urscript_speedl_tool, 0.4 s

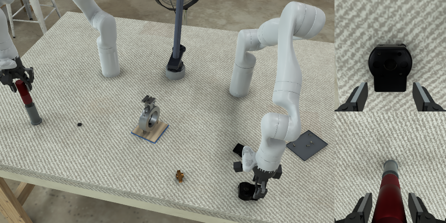R -577 787 935, 1 100 0, -99 1 -11, 51. L 311 935 577, 0 100 1, 15 -1 99, 62. Camera 989, 0 70 71, 100 0 0

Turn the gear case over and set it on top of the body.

speedl(in_tool([0.000, 0.000, 0.000, 0.00, 0.00, 0.00]), a=5) # right
rq_move(104) # right
speedl(in_tool([0.002, 0.000, 0.046, 0.00, 0.01, 0.00]), a=5) # left
rq_move(71) # left
